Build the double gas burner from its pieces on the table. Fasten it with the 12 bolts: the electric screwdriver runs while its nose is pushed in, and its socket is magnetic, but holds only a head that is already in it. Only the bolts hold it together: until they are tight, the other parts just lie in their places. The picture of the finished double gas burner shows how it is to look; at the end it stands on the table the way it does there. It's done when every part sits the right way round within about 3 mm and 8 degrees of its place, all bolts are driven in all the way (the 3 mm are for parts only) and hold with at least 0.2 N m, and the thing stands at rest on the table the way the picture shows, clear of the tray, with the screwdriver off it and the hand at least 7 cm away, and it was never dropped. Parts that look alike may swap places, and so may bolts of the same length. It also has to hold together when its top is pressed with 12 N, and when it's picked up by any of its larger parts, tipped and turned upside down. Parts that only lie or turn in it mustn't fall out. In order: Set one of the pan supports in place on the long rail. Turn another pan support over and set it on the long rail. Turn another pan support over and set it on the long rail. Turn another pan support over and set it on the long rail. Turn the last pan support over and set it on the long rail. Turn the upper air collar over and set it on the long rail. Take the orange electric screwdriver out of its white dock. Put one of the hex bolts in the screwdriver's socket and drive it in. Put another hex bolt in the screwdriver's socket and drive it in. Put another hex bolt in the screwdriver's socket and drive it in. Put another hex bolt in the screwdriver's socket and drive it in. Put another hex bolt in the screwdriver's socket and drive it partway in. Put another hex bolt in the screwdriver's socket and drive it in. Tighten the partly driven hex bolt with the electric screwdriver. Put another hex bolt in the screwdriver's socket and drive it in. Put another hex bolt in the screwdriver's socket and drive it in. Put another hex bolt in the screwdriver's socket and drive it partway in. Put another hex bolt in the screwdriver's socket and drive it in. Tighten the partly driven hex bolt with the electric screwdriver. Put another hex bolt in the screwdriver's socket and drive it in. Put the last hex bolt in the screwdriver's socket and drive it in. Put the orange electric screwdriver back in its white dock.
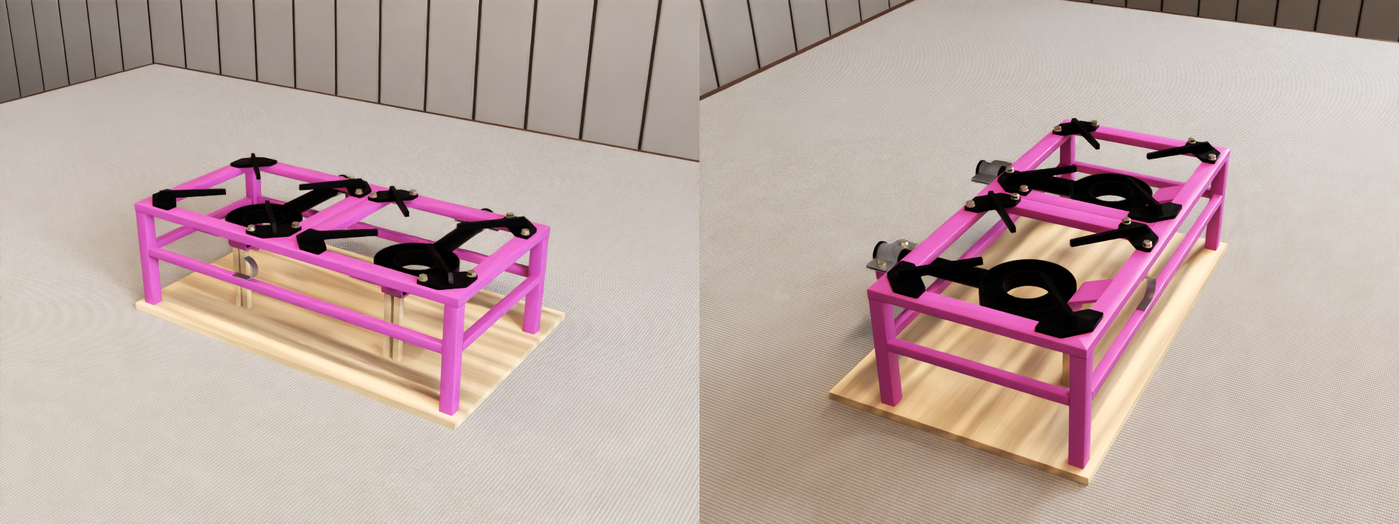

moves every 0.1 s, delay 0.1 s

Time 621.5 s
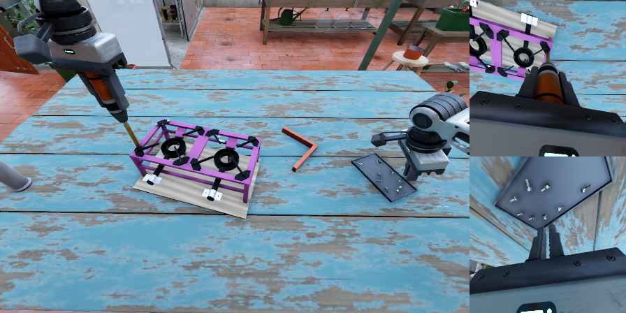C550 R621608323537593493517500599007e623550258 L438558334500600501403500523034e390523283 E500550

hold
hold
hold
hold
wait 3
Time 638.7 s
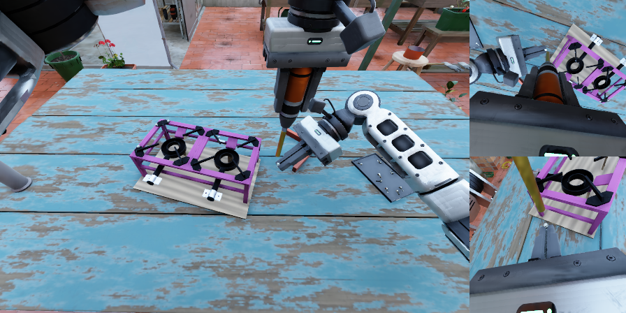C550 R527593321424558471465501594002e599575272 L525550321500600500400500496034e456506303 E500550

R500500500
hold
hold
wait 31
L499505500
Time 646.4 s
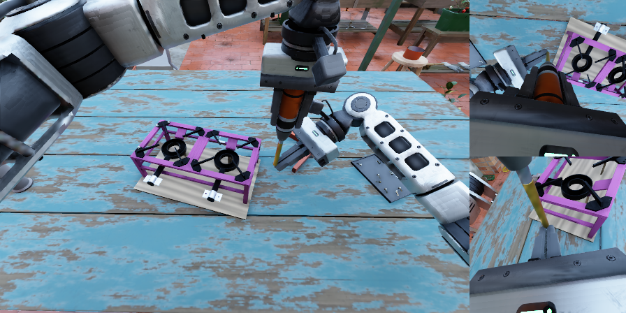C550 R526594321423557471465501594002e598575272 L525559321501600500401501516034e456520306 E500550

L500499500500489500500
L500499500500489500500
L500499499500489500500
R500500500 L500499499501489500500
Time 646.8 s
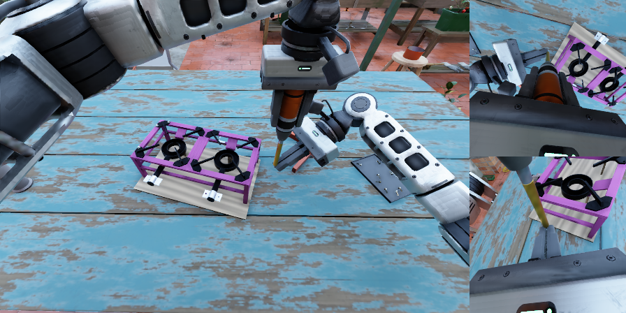C550 R526594321423556471465501594000e598575272 L525559321501600499400501500034e456520306 E500550

L500499499501489500500
L500499500500489500500
R500500500 L500499500500489500500
L500499500500489500500
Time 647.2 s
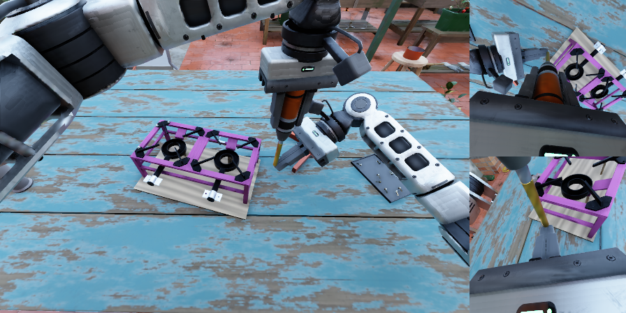C550 R526594321423556471466501594000e598575272 L525559320500600500401500483034e456520306 E500550

L500499500500489500500
L500499500500489500500
L500499500500492500500
L500499500500496500500
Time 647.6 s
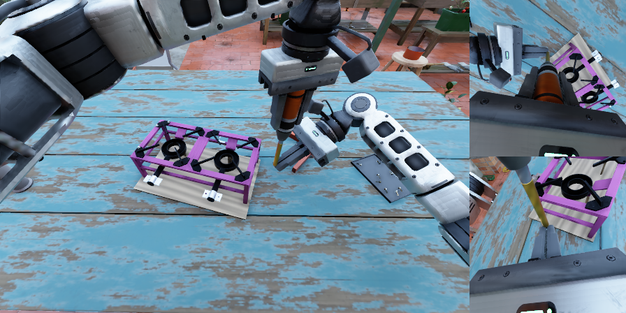C550 R526594321423556471465501594002e598575272 L525559320500600500406500467034e456520306 E500550

hold
hold
hold
Le509532500
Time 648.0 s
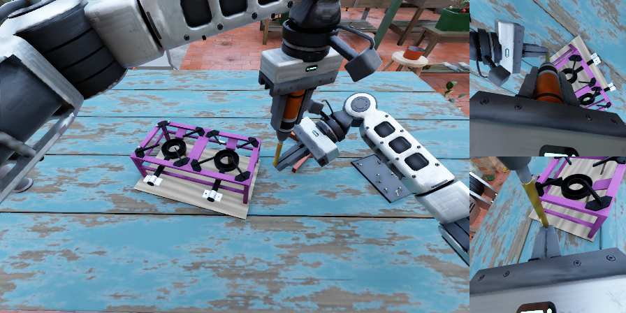C550 R526594321423556471465501594002e598575272 L525559321500600500407500464034e456520306 E500550

Re503500501
hold
hold
hold
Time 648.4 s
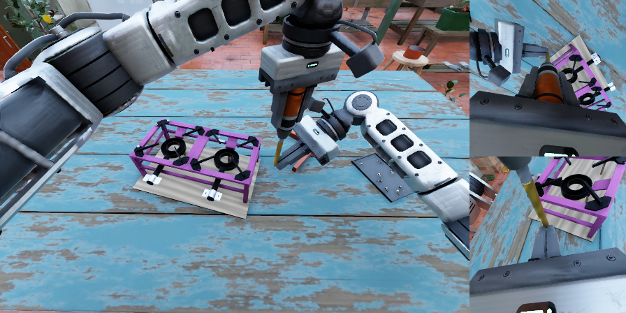C550 R526593321423557471465501594002e599574272 L525558320501600500407500464034e458527306 E500550

hold
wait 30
R500500500500500500514
R500501500500500500511
hold
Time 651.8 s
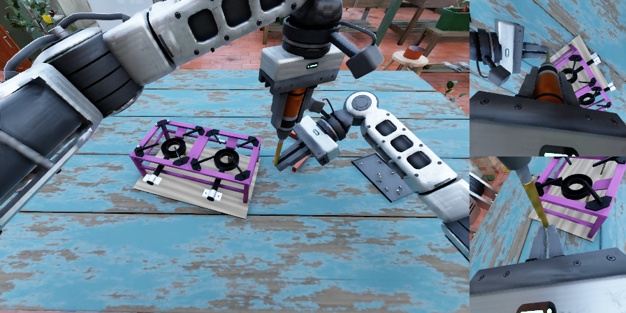C550 R526593321423556471466501594016e599575272 L525558321500600500407500464034e458527306 E500550

R501499500 L499497500
R504497501500500500493 L498493500e497492500
R511496502499501497500 L493487501e491483501
R519496501496503494500 L485481501e483476501
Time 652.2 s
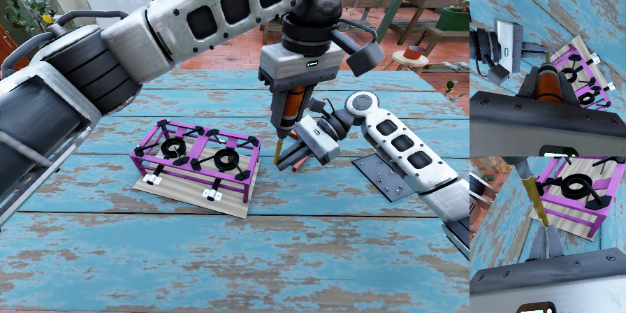C550 R527593321423556471466501594007e599575272 L525557320500600500407500464034e458526306 E500550

R529499499493505489500 L474478501e472470500
R539504497489508484500 L464481502e462469498
R547505497486511479500 L456485504e453470495
R553509495485514476500 L449494503e447476491
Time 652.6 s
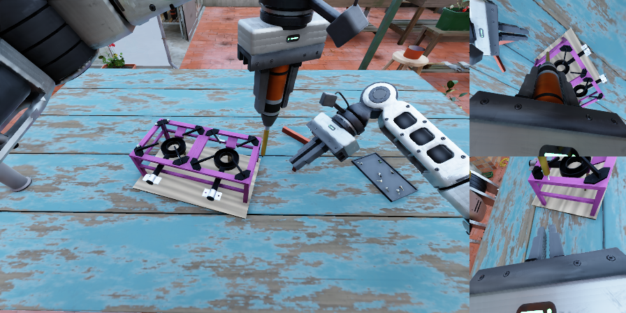C550 R538590319430565470474515595007e603567270 L513547320500600500407500464034e445512305 E500550

R555511495486517474500 L445499503
R555510494487518473500 L443499503e449500488
R555509495488519473500 L444499503e451497484
R554509496490520473500e515478493 L445500503e454494480
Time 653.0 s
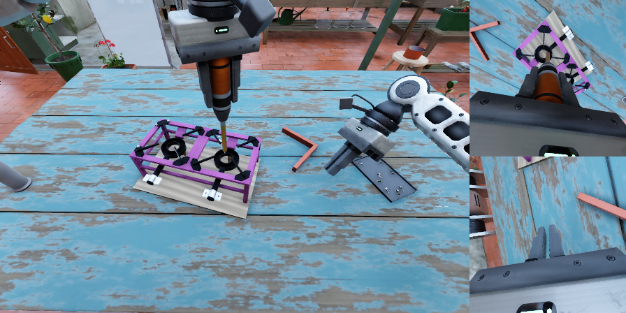C550 R562596319450581470508539592007e613561268 L492548323501600500407501464034e424510302 E500550

R554509495492520473500 L446500503
R554508495494521473500 L446501504
R554508496496522473500 L446501504
R555509496498522474500e510486490 L447500505
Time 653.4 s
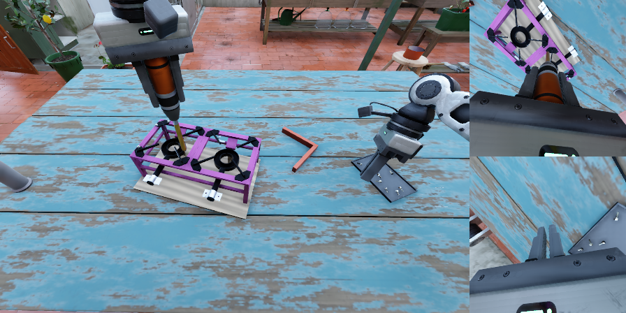C550 R585600317476592470550538577007e619553264 L468549324501600500407501464034e405510293 E500550

R553509497500522475500 L451502505
R549510497502520477500 L458504503e477505479
R540510498503517481500 L469506502
R531510498503512486500 L481506501
